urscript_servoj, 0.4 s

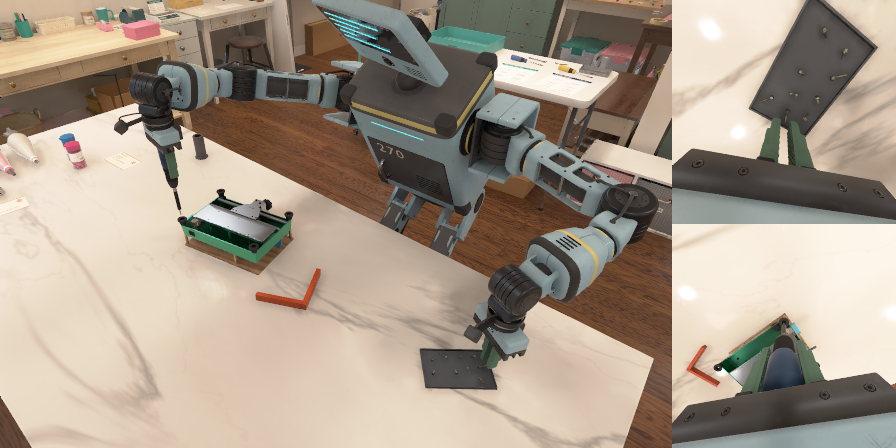R joints 135 37 -89 53 -87 103 -153, 650 -367 249, 1 0 -100, -17 -99 0, 34. L joints 114 76 -94 99 -94 79 -8, 473 470 32, 0 -1 -100, -53 -85 0, 12. Torso joints 345. Base. Camera 1126 597 827, -61 -52 -60, -65 76 1
servoj([2.3511, 0.6380, -1.5490, 0.9276, -1.5185, 1.8029, -2.6681]) # right
rq_move(176) # right
servoj([1.9839, 1.3236, -1.6374, 1.7351, -1.6327, 1.3762, -0.1389]) # left
rq_move(228) # left
set_torso([0.345])
set_base([0.000, 0.000, 0.0000])

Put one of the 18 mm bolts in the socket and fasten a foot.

servoj([2.3448, 0.6362, -1.5495, 0.9138, -1.5197, 1.7981, -2.6798]) # right
rq_move(255) # right
servoj([1.9841, 1.3247, -1.6365, 1.7378, -1.6324, 1.3766, -0.1402]) # left
